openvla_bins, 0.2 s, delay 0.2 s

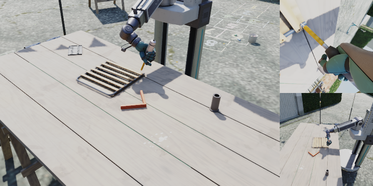R 61 -167 1547, 29 80 -52, 79 10 60, 0, tips 36 65 102, 19 31 75, 6 29 74, -8 25 73, -21 28 73. Base. Camera 853, 1 -83 -56

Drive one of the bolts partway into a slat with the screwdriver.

129 133 124 128 128 128 0 128 128 128 128 128 128 128 129 128 127 128 128 127 127 129 128 128 128
